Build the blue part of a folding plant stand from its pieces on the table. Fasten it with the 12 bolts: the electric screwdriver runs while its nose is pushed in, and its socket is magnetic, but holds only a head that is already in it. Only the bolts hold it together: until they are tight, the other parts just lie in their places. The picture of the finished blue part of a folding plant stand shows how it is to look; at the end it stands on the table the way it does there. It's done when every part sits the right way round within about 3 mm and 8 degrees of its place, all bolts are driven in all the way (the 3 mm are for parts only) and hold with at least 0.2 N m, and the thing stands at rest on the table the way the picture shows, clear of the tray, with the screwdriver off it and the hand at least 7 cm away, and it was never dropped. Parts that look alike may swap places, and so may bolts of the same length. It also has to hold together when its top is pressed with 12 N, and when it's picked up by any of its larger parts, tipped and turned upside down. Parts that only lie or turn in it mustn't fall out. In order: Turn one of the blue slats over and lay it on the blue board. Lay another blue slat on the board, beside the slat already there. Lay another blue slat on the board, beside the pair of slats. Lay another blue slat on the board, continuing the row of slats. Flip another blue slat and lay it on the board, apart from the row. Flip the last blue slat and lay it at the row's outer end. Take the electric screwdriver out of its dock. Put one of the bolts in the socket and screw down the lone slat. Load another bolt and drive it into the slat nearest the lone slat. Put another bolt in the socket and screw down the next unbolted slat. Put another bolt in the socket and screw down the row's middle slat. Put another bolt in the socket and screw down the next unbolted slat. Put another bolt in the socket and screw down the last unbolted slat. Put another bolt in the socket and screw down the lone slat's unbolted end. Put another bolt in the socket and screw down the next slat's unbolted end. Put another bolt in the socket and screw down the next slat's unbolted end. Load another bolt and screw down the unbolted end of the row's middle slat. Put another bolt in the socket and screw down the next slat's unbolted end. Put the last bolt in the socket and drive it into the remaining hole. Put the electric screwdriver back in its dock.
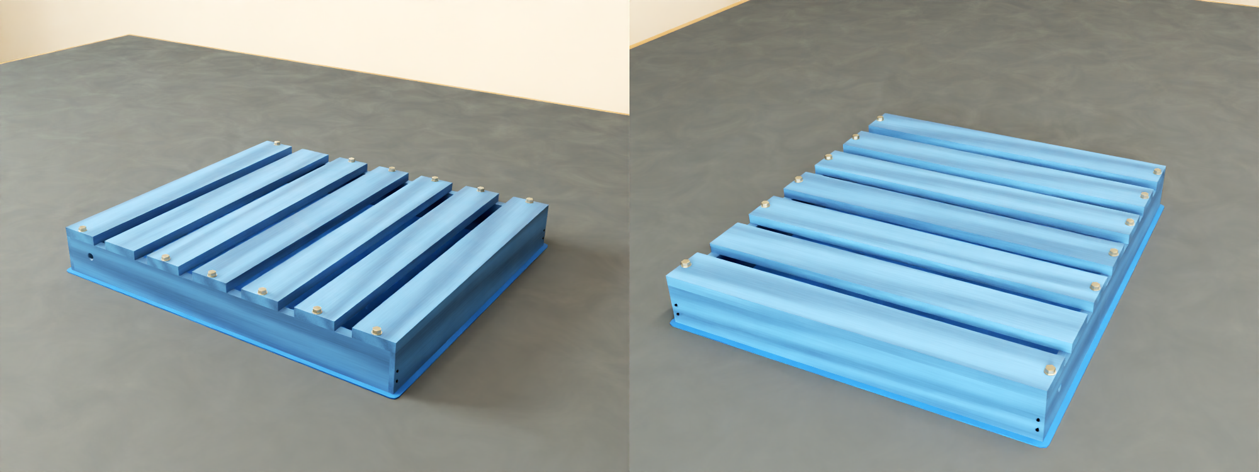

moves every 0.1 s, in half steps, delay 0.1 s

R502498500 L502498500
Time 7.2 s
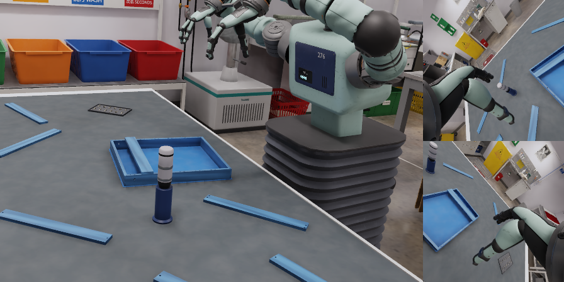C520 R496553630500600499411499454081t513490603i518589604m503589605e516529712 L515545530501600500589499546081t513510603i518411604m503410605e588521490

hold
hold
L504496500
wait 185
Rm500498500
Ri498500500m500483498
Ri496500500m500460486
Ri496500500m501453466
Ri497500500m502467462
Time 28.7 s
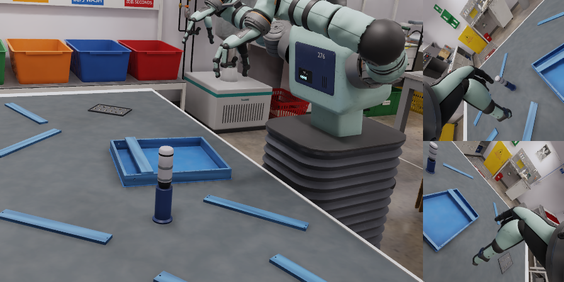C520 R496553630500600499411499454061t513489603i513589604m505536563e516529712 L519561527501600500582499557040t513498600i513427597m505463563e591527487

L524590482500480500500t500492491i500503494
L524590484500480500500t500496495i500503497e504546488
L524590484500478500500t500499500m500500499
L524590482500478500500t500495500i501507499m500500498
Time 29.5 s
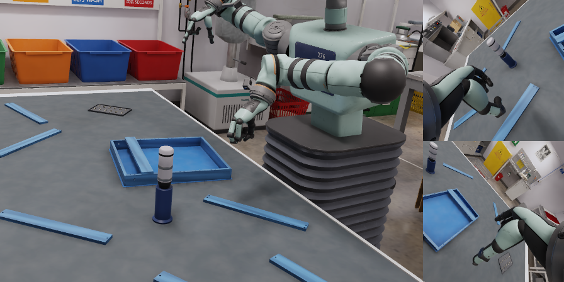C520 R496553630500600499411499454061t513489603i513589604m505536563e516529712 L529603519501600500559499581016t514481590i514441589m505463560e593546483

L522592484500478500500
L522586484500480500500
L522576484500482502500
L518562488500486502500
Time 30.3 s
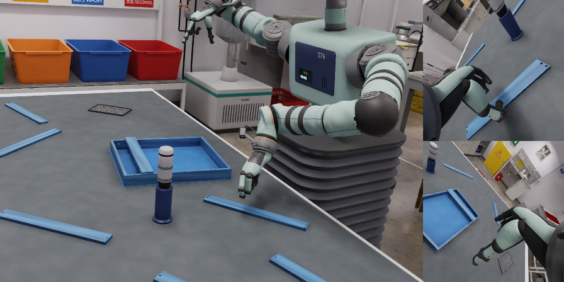C520 R496553630500600499411499454061t513489603i513589604m505536563e516529712 L535630514501600501541499591028t513489590i513433591m505463562e594561484

hold
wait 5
L502498500
L502504500
L502512500
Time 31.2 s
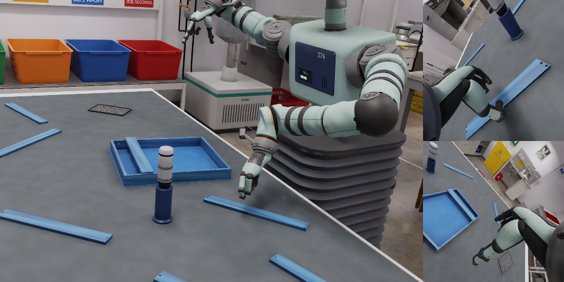C520 R496553630500600499411499454061t513489603i513589604m505536563e516529712 L535630514501600501541499591028t513489590i513433591m505463562e594562484

L502524500
L502532500
L502534502
L502530500
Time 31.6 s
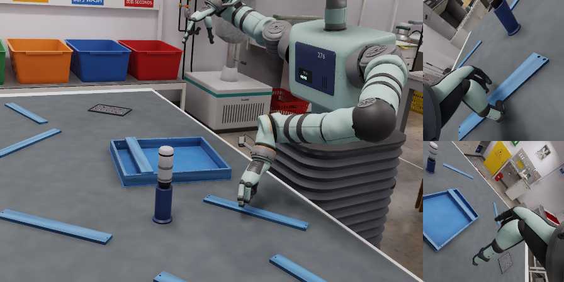C520 R496553630500600499411499454061t513489603i513589604m505536563e516529712 L535637514501600501541499591028t513489590i513433591m505463562e593566485

L502522500
L502514502
L502506502
hold
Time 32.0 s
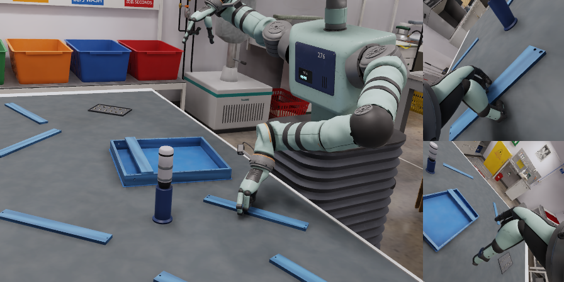C520 R496553630500600499411499454061t513489603i513589604m505536563e516529712 L535641514500600501541499591028t513488590i513432591m505463562e593569486

L502500500
Lt500501500
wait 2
Lt500499500i500502500
Lt501493500i501507500
Lt501488500i501512501
Li501512501
Lt501493500i501505500
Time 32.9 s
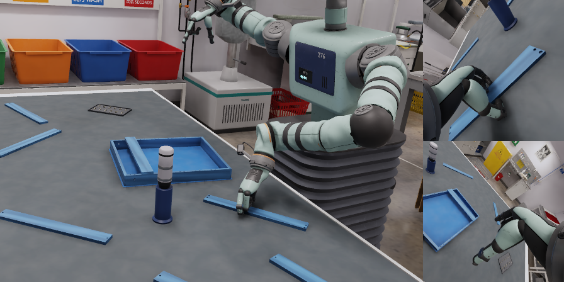C520 R496553630500600499411499454061t513489603i513589604m505536563e516529712 L535641514500600501541499591018t514481591i514440591m505463562e593569486

Lt499504500i500501499
Lt500502499i501504498m500500498
Lt500499498i501507497m501500497
Lt500497499i501506498
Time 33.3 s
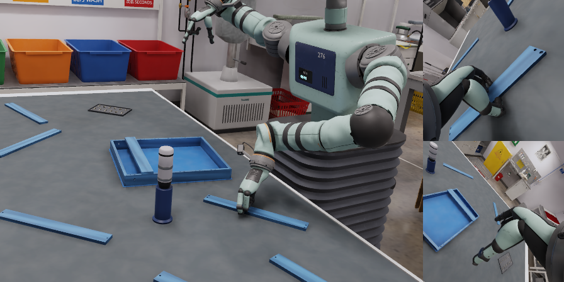C520 R496553630500600499411499454061t513489603i513589604m505536563e516529712 L535641514500600501541499591018t514483590i514441591m505463561e593569486

Lt500493499i501507499m500500497
hold
Li501508498m500500497
L502500500
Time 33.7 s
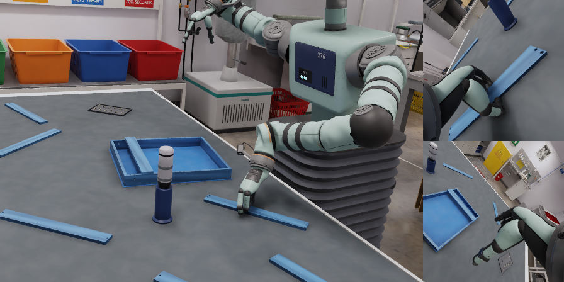C520 R496553630500600499411499454061t513489603i513589604m505536563e516529712 L535641514500600501541499591017t514482591i514442591m505463558e593569486

Lm500500498
Lm500500498
Lm500500498
Lm500500498
Lt501494498m500499498
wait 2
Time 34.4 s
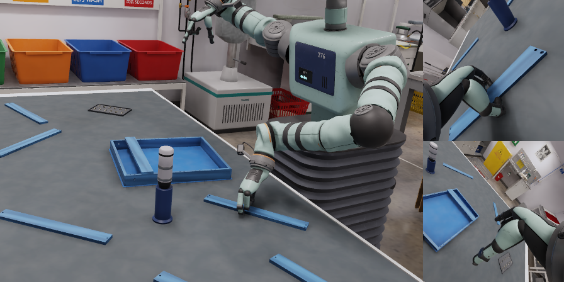C520 R496553630500600499411499454061t513489603i513589604m505536563e516529712 L535641514500600501541499591018t514482591i514442591m505462553e593569486

R500498498 L502498500
R498498494496500498500 L502492500
R494500488490502496500t500504501i500496501 L502482500
R486500480484502496500t500510501i500491501 L502470500
R480502472478504494500t500511501i500488501 L502458500
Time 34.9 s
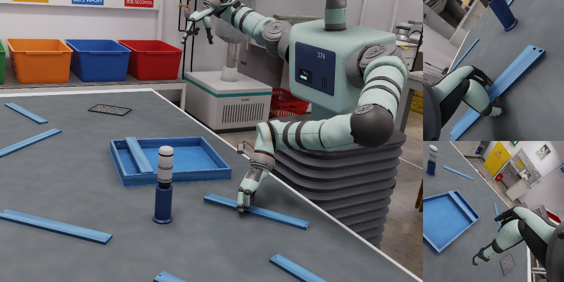C520 R494553627502600494411499454057t513492604i513586605m505536563e515531712 L535639514501600501541499591018t514482591i514442591m505462553e594567485

R476504464474504492500t500513500i500487500 L502450500
R472504458470504490500t500512500i500488500 L500448502
R472506458470504490500t500505500i500495500 L496448504502502502500
R474506460470504490500t500506500i500496500 L488448504506504506500
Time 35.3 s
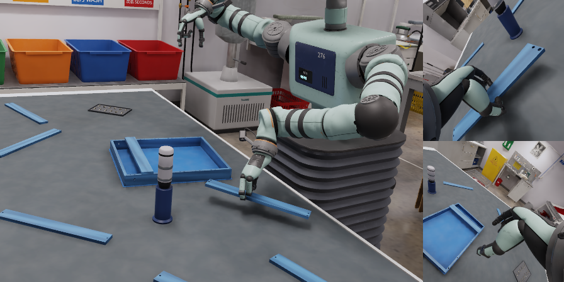C520 R488555618509596474410497457034t513507605i513570605m505536563e510539709 L535628514500600501542499591018t514482591i514442591m505462553e594561484

R474506458470504490500t500508500i500493500m500500499e476556480 L478450506512506510500
R474506458470506492500t501520497i501481497m500500497 L468450508518510514500
R474506458470506492500t502531492i503470492 L460452510522512518500
R474508458470504490500t500495500i500506500m500500501 L456454510524514520500
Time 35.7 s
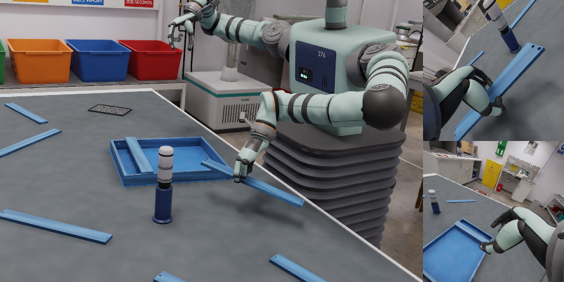C520 R482557607516585450408495462005t514526602i514551603m505536560e505550705 L527616517490598514548492587017t514482591i514442591m505462553e598555482

R474508458470504490500 L452452510526516520500
R474508458470504490500 L450452510526514520500t499494498
R474508458470506492500i499507501 L452452512526514522500
R476508458470506492500e490568464 L452454512526514522500
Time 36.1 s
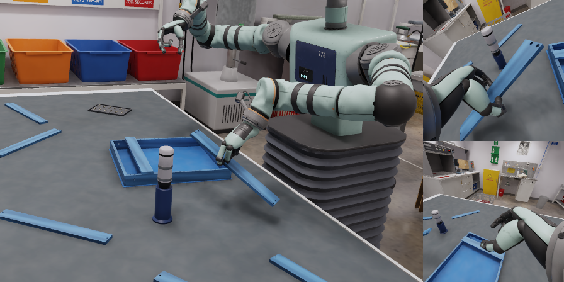C520 R476558598520572434406495465026t513513604i513566605m505536562e503563699 L517607520480593532558485580017t514482591i514442591m505462553e601554481

R476508458470504490500 L452454512526514522500
R474508456470504490500 L450454512526516522500
R474506458470506490500 L450452510526516522500t501494498
R476508458470506490500 L452454512526514522500
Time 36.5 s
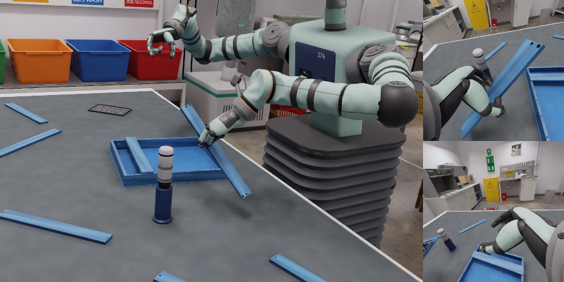C520 R470560587523554419405495470028t513511604i513567605m505536562e502576690 L505597523471581552570481569017t513482591i514442591m505462553e601555481

R476508458470506490500 L452454512526512522500
R474508458470506490500 L450454514526514522500
R474508458470504490500 L450454514526514522500
R476508456470504490500 L450456514526514522500
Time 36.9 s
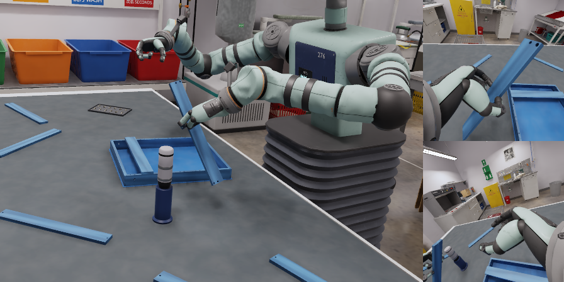C520 R464562577524532408403497474028t513511604i513567605m505536562e503587680 L494586526466564569580480557017t514481591i514442591m505462553e597557482

R474508456470506490500 L450456514526514522500
R476508456472506492500 L448456514528514522500
R480508454474504492500 L448456514526514522500
R486506454478504492500 L450456516526512522500
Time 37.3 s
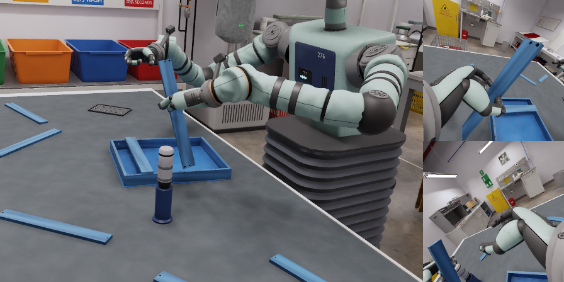C520 R458563567522510403403499477028t513511604i513567605m505536562e506595667 L482576529467543584588484544017t514481591i514442591m505462553e589563486

R496502454486504496500 L450458516526512522500
R504498452492502498500 L450456516526514522500
R510496452 L450456516526514522500
R512496456498502500500 L452460516524512520500
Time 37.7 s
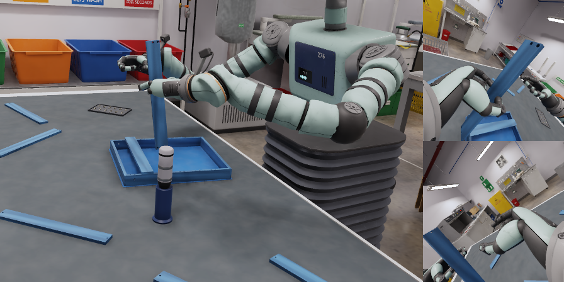C520 R457564556521500402402500479028t513511604i513567605m505536562e507598656 L470566533471521594595491531017t514481591i514442591m505462553e576572497

R512498460 L456464516522510518500
R510496468 L466470514518508514500
R508496478 L478478510512506510500
R506496488 L488486508508502506500
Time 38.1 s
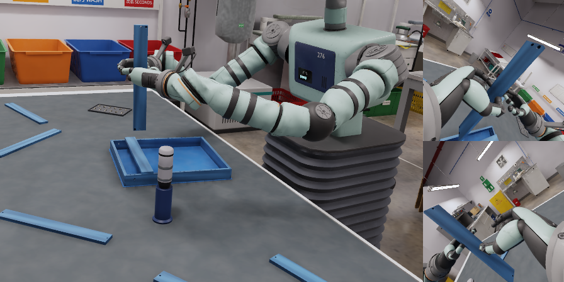C520 R458564547521499402402500479028t513511604i513567605m505536562e508598649 L461558535478503598598499522017t514481591i514442591m505462553e565573508

hold
R504496500 L502494502
hold
hold
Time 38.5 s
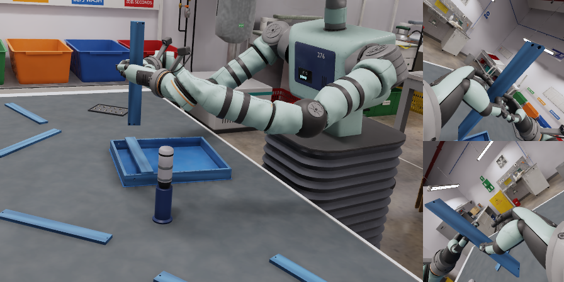C520 R459564546520499402402500480028t513511604i513567605m505536562e509598648 L460557536478500598598500522017t514481591i514442591m505462553e565573509

hold
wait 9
R504496498502500500500
R504496494504500500500
R506496484508498502500
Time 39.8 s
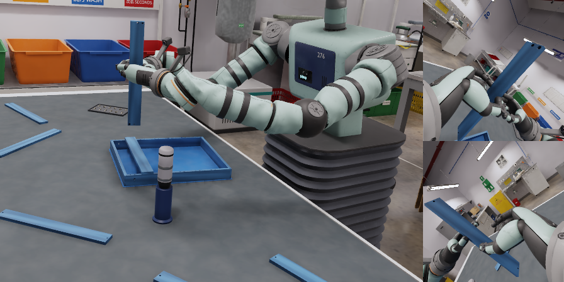C520 R459564546520500402402500480028t513511604i513567605m505536562e508598648 L460557536478500598598500522017t514481591i514442591m505462553e565573509

R508494474512498502500
R510494472514500502500
R510494472512500502500
R508496478508500502500
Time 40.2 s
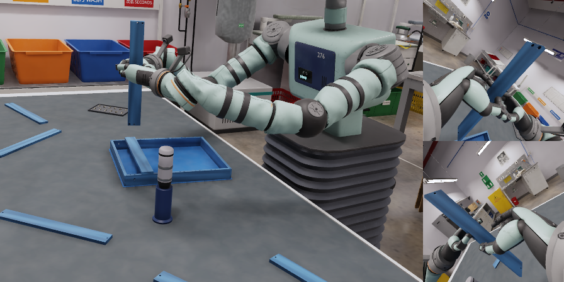C520 R460564540521509403402501479028t513511604i513567605m505536562e507595643 L460557536478500598598500522017t514481591i514442591m505462553e565573509

R506498484504500502500
R506498490
R504498496
hold
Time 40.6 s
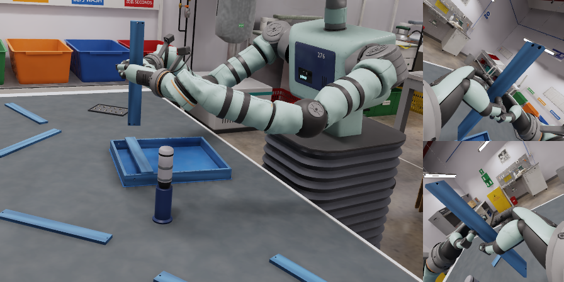C520 R461564536521512403402500479028t513511604i513567605m505536562e507594640 L460557536478500598598500522017t514481591i514442591m505462553e565573509

R502496500
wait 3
Rt500505500i500495500
Rt500511500i500490500
Rt500512500i500488500
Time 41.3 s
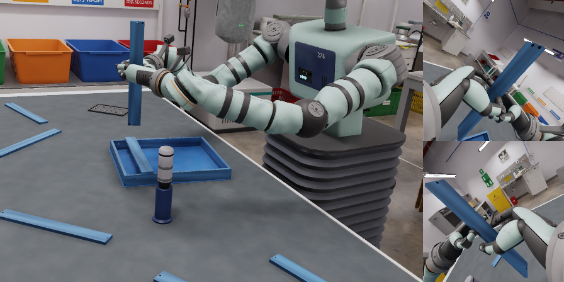C520 R461564536521512403402500479025t513513604i513565606m505536562e507594640 L460557536478500598598500522017t514481591i514442591m505462553e565573509

Rt500510500i500494500
Rt500500499
Rt500504499i501493498m500500499
Rt501508498i502489497m500500497
